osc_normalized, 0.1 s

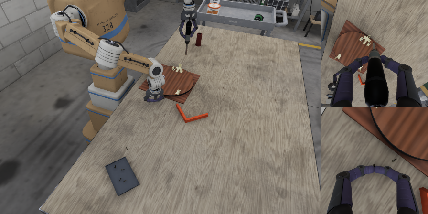R 421 -186 7, -19 32 -93, 86 50 0, 0, tips 0 -8 130, 0 6 130. L 490 172 254, 6 -2 -100, 81 58 4, 24, tips 0 20 146, 0 -20 146. Base. Camera 763 -961 824, -25 65 -71, 93 37 1

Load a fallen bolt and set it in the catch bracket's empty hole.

[-0.003, 0.002, 0.006, 0.049, 0.033, 0.001, 1.00, 0.000, -0.006, 0.006, 0.000, 0.019, 0.012, 0.000, 0.000, 0.000, 0.000, 0.000, 0.000, 0.86, 0.000, 0.000, 0.000, 0.000, 0.000, 0.000, 0.000, 0.000, 0.000]
